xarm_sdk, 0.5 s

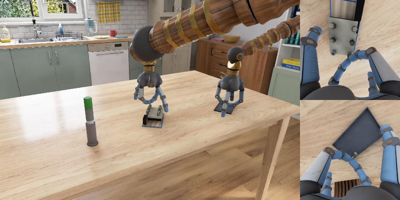R 501 -360 36, 0 0 -100, -96 -28 0, 0, tips 0 -9 162, 121 0 175, 0 9 162, -119 0 176. L 790 -40 61, 0 -2 -100, 0 100 -2, 0, tips 0 9 162, 116 0 177, 0 -10 162, -116 0 177. Base. Camera 19 726 524, 66 -65 -38, -70 -71 0
right.set_servo_cartesian([500.8, -359.6, 35.5, -180.0, -0.1, -73.8])
right.set_gripper_position(0)
right.move_thumb(0.0, -9.3, 161.8)
right.move_index(120.8, 0.0, 175.0)
right.move_middle(0.1, 8.8, 161.8)
right.move_ring(-118.5, -0.1, 176.2)
left.set_servo_cartesian([790.0, -39.8, 61.2, -178.8, -0.2, 179.9])
left.set_gripper_position(0)
left.move_thumb(0.0, 9.3, 161.7)
left.move_index(115.9, 0.0, 176.6)
left.move_middle(-0.1, -10.1, 162.0)
left.move_ring(-115.8, -0.2, 176.7)
base.move(0.0, 0.0, 0.0)

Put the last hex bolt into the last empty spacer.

right.set_servo_cartesian([501.0, -360.2, 50.2, -180.1, 0.0, -73.8])
right.move_thumb(0.0, -5.4, 159.9)
right.move_index(115.4, 0.0, 176.9)
right.move_middle(0.1, 2.9, 157.8)
right.move_ring(-116.6, -0.1, 177.0)
left.set_servo_cartesian([790.0, -40.1, 61.2, -178.8, -0.2, 179.9])
left.move_thumb(0.0, 6.6, 160.1)
left.move_index(115.8, 0.0, 176.6)
left.move_middle(-1.0, -3.1, 156.7)
left.move_ring(-115.9, -0.2, 176.6)
base.move(-0.1, 0.0, 0.0)
